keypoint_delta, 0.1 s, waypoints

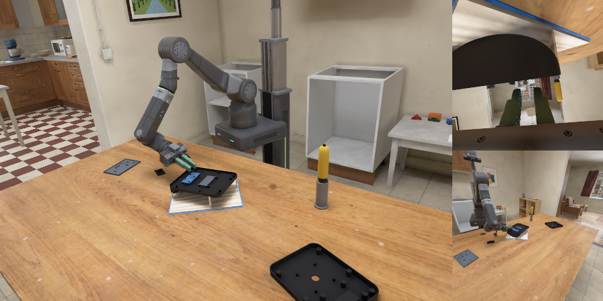R -181 540 1108, 73 33 -59, 64 -6 76, 17. Base. Camera 630, -3 40 92, 100 8 0

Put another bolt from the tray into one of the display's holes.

R500488500503503506494507498 B500499500
